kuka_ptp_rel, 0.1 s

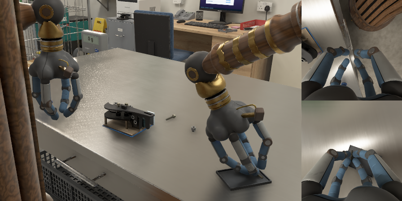R joints 88 64 -142 111 27 -89 -33, 325 -531 31, -13 -52 -85, 3 85 -53, 15, tips 0 -18 179, 18 0 179, 0 17 178, -18 0 180. L joints 52 34 -114 117 31 -101 70, 404 15 108, 0 0 -100, -100 3 0, 29, tips 0 24 179, 24 0 179, 0 -24 179, -23 1 179. Torso joints 514. Base. Camera -404 -375 488, 92 14 -37, 15 -99 1

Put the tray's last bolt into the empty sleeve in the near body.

R: PTP_REL {A1 0.04, A2 0.01, A3 -0.07, A4 0.09, A5 -0.04, A6 -0.04, A7 0.06}
R: GRIP(15.8)
R: SET_middle({middle_x 0.2, middle_y 1.1, middle_z 0.1})
L: GRIP(28.3)
